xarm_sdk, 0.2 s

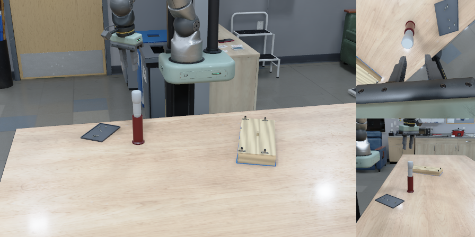R 451 -292 299, -10 10 -99, -71 -70 0, 36. Base. Camera 2040 -420 771, -90 17 -39, 19 98 0
arm.set_servo_cartesian([451.3, -292.4, 298.7, 179.9, 7.9, -45.5])
arm.set_gripper_position(278)
base.move(0.0, 0.0, 0.0)

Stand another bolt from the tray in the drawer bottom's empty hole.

arm.set_servo_cartesian([439.0, -307.8, 313.5, 180.0, 12.4, -53.5])
